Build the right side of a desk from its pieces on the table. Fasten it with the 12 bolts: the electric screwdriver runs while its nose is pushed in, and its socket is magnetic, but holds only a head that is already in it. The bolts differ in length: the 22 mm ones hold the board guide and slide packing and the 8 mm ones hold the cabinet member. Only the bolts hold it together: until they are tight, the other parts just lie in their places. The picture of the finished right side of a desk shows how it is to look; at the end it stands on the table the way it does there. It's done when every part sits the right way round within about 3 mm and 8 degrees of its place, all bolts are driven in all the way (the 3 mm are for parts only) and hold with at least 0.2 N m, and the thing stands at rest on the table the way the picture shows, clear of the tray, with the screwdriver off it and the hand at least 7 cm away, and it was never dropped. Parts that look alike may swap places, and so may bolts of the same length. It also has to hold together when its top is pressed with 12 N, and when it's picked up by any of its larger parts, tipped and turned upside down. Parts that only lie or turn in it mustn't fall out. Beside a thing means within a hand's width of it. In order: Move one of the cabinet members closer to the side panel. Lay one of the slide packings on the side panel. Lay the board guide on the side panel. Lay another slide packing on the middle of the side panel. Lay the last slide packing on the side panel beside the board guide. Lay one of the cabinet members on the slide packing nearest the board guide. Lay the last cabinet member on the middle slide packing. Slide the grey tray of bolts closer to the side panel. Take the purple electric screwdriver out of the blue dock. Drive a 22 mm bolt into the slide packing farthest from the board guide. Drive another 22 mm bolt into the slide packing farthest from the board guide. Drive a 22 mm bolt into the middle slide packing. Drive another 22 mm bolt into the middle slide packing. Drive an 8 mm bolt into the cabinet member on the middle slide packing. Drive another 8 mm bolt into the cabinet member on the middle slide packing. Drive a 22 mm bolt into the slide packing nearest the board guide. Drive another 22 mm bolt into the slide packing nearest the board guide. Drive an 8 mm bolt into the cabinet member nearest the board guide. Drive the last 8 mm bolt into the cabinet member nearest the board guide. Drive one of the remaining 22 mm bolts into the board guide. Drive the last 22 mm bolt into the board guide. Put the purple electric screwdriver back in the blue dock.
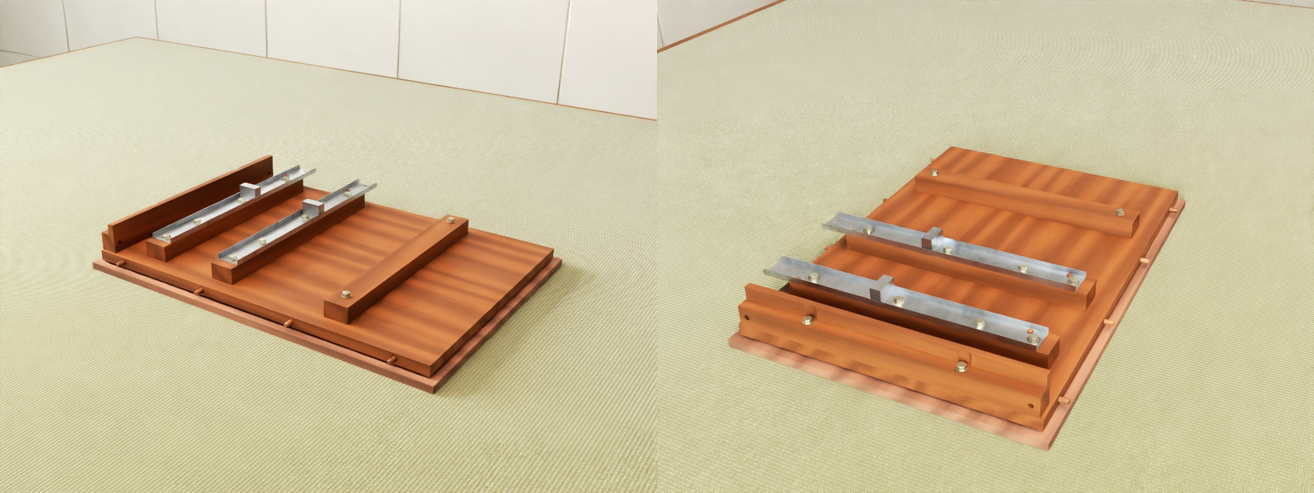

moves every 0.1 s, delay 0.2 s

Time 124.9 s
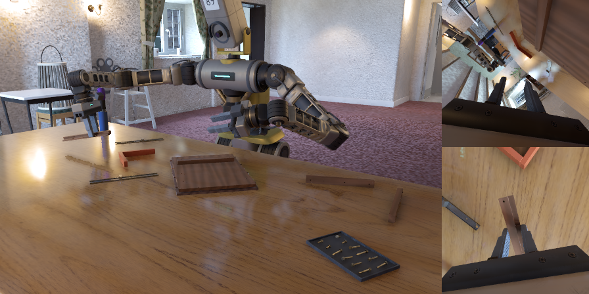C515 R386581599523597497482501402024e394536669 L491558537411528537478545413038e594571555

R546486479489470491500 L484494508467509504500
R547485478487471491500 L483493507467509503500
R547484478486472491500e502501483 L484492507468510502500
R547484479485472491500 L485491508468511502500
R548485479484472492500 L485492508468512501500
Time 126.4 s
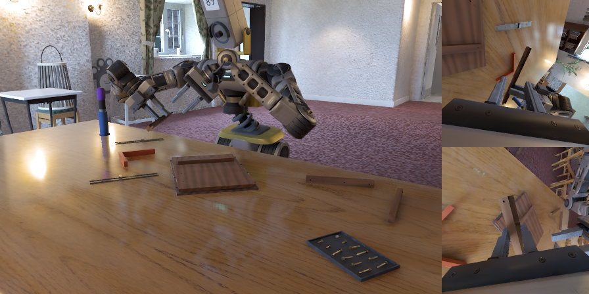C515 R455559568570571492571430489024e404545639 L466547550428569511431428500038e559555534

R500500500499500500500 L490507503
L493505501
hold
L499501500500500500500
hold
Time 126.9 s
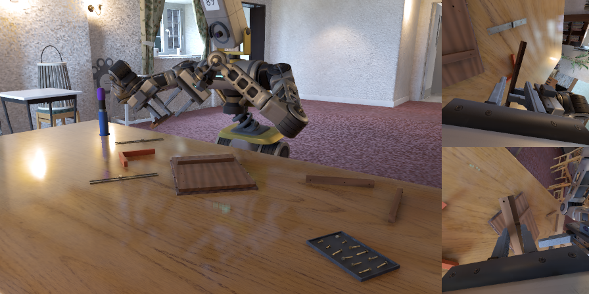C515 R456559567570571491570429491024e404545638 L461550551430570509430429509038e555556534

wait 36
L499502500
L497504501
L493507502500501501500
L491510502
L489510502500500501500
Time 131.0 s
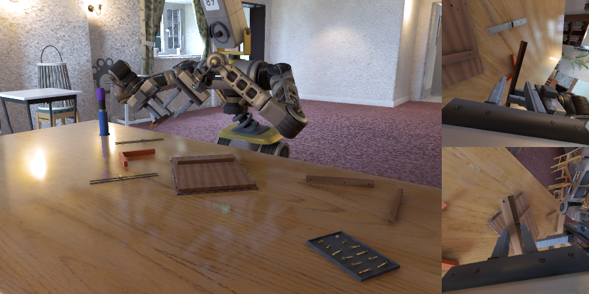C515 R455559567570571491570429491024e404545638 L459552552429570509431429509038e554557535

L488509503
L490509503
L492508502500500501500
L494507502
L495506501
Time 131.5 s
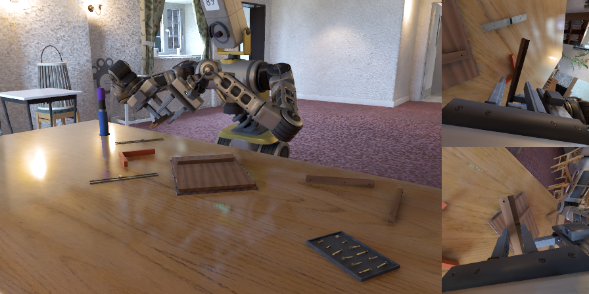C515 R455559567570571491570429491024e404545638 L454557553428569509432428509038e551560536

L497505500
L498504500
L498503500
L498502501
hold
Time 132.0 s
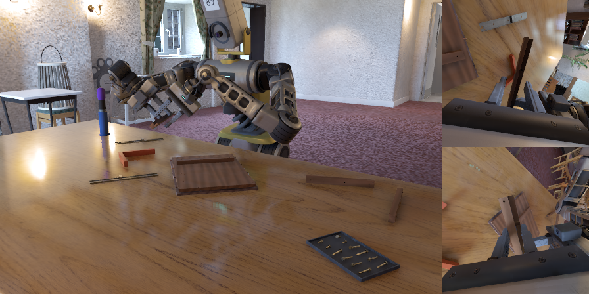C515 R456559567570571491570429491024e404545638 L452559553428569509432428509038e551561537

L499500500
L499500500500500500462
L499500500
hold
hold
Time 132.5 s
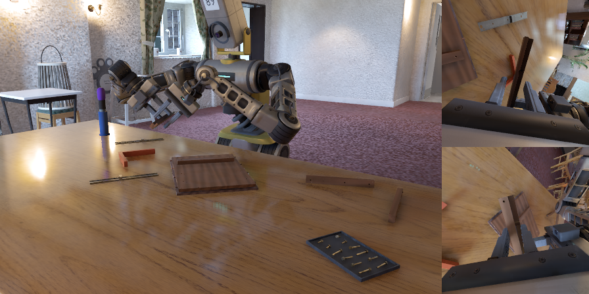C515 R455559567570571491570429491024e404545638 L451560553428569509432428509014e550561537

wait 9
R500500500500500500519
hold
hold
hold
hold
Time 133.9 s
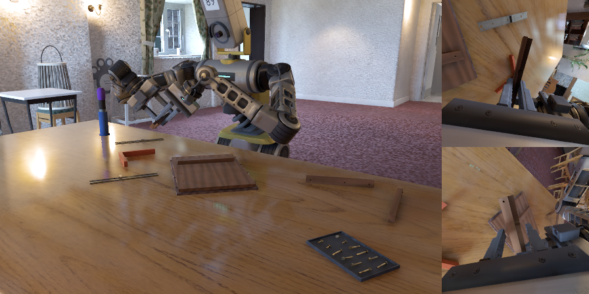C515 R455559567570571491570429491043e404545638 L451560553428569509432428509013e550561537

R499498500
R497495500
R493491500
R489489501
R483490504501500503500
R479494508502500508500e494485506
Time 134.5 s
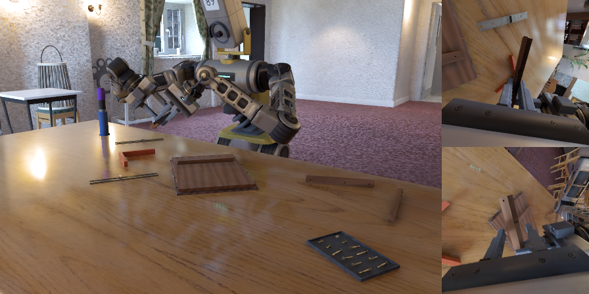C515 R453555568570571491570429491043e403543638 L451560553428569509432428509013e550561537

R475503513502500514500 L503501497502498498500
R471514518502500521500 L507502492504495496500
R467522523503500527500 L513504484507490494500
R464526526504500532500 L518508478511485491500
R466525526504500531500 L524511474515481488500
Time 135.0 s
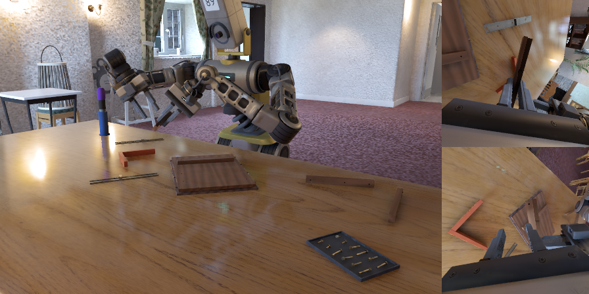C515 R438560576544589494589455489043e399537645 L454561549431572508428431499013e552560537

R470521523504500527500e494487516 L528512470516477486500
R478516517503500520500e495484512 L530512467516475485500
R486511510502500513500 L531512465515474485500
R493506505501500507500 L531513464514474485500
R498501502 L531513465512473485500
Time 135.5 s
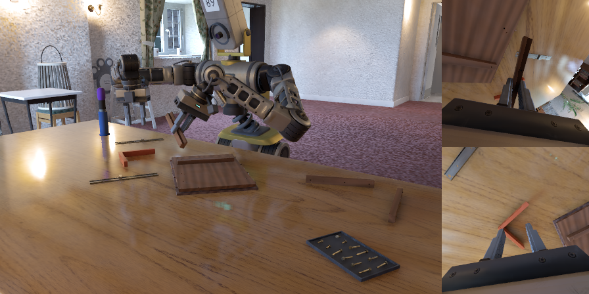C515 R424570586502600500599498487043e397531652 L469567533449586505425458449013e558559535

L532514465510472485500
L532512464509472486500
L531511464508471486500e508486499
L530510464507470486500e508481497
L531511465505470487500
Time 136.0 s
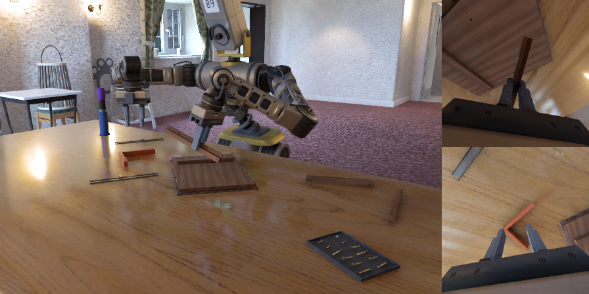C515 R423570587500600500599500487043e396530652 L487574513472596503456490411013e563554534

L531513466503471487500e505487496
L528511468502473488500
L524510470501475490500
L518511478500482492500
L512510486500488494500
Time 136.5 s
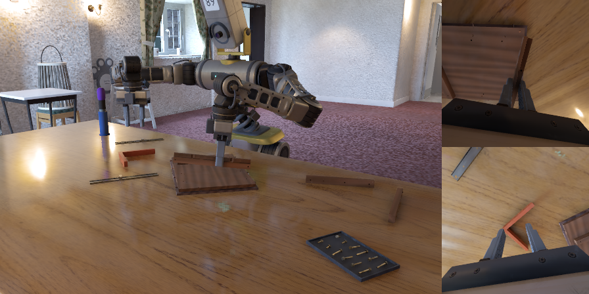C515 R423570587500600500599500487043e396530652 L503580495493600500508501400013e564547532

L506507492499494497500
L501505497499498499500
L500503499
hold
hold
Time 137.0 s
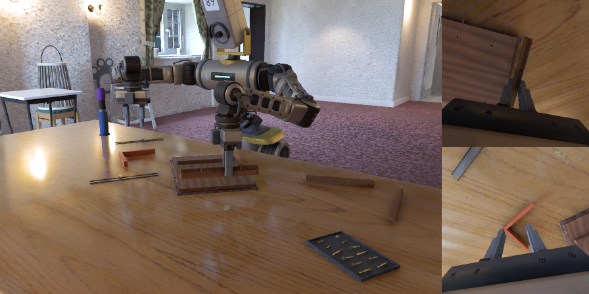C515 R423570587500600500599500487043e396530652 L506584491499600499519499402013e563547532

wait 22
L500501503
L500503506
L499504509
L498504511501501500500
L498506510
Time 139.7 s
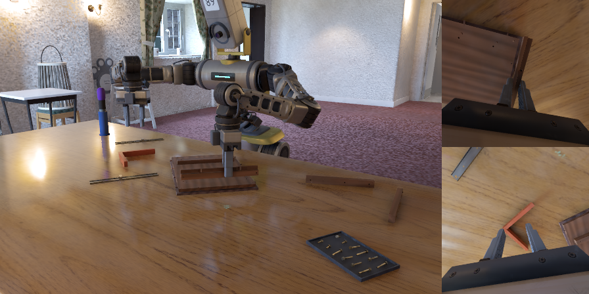C515 R423570587500600500599500487043e396530652 L506585493499600499519499402013e564548532

L499509508e505501501
L499510505
L499509503
L499508501
L500505500
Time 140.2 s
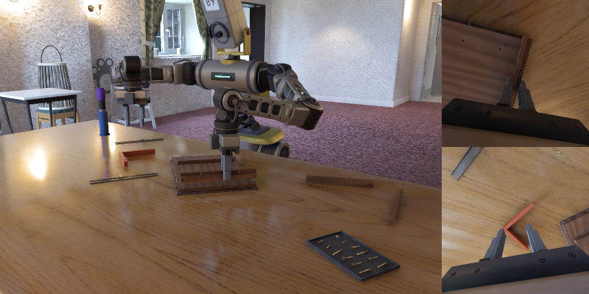C515 R423570587500600500599500487043e396530652 L505590497499600500518500402013e566550533

L500503500
L500503500
L499503500
L499502500
L499502500
